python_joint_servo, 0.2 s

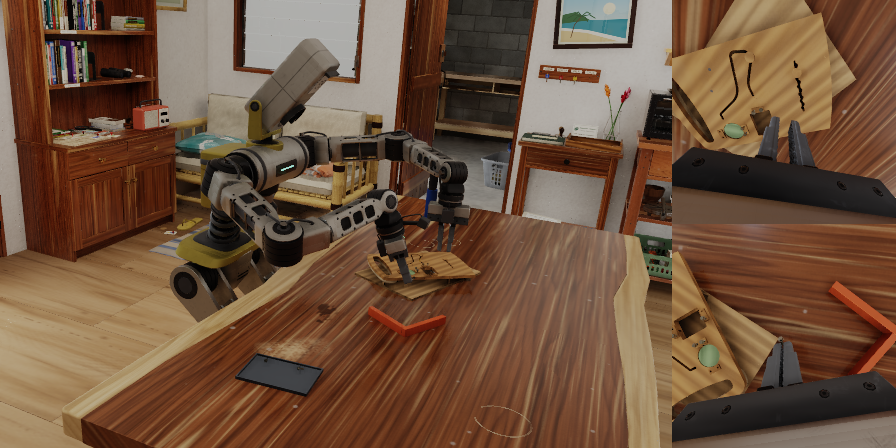R joints 73 32 -71 102 -118 86 44, 508 -83 69, 36 13 -92, 37 -93 1, 2. L joints 98 25 -100 71 -78 84 144, 547 130 93, 1 -7 -100, 98 18 0, 14. Torso joints 283. Base. Camera 888 -1469 669, -37 88 -31, 91 41 6
right.servo_j([1.272, 0.553, -1.242, 1.777, -2.059, 1.501, 0.762])
right.gripper.move(0.002)
left.servo_j([1.718, 0.444, -1.743, 1.234, -1.366, 1.457, 2.521])
left.gripper.move(0.014)
torso.move(0.283)
base.move(0.000, 0.000, 0.000)

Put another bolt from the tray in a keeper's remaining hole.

right.servo_j([1.218, 0.542, -1.236, 1.767, -2.070, 1.248, 0.441])
right.gripper.move(0.000)
left.servo_j([1.718, 0.443, -1.743, 1.232, -1.365, 1.457, 2.520])
